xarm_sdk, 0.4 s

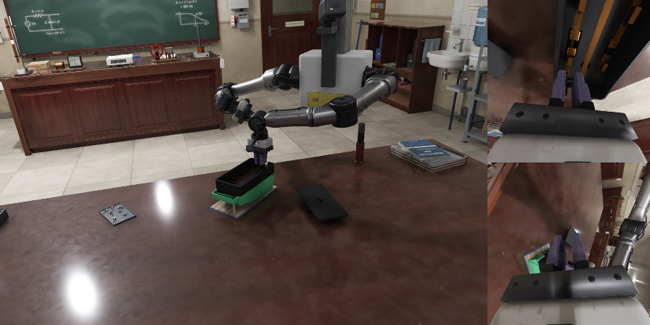R 276 -289 248, -17 85 -50, -10 49 87, 15. L 493 -160 151, 0 0 -100, -13 -99 0, 14. Base. Camera 1750 494 779, -79 -46 -41, -48 87 -6
right.set_servo_cartesian([275.6, -289.0, 247.8, 119.8, -0.1, -168.7])
right.set_gripper_position(134)
left.set_servo_cartesian([492.8, -160.3, 150.7, -179.9, 0.2, -7.4])
left.set_gripper_position(128)
base.move(0.0, 0.0, 0.0)

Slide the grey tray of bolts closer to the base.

right.set_servo_cartesian([275.7, -289.2, 247.7, 119.8, -0.1, -168.7])
left.set_servo_cartesian([493.0, -160.5, 169.7, -179.9, 0.4, -7.4])
base.move(-0.1, 0.0, 0.0)
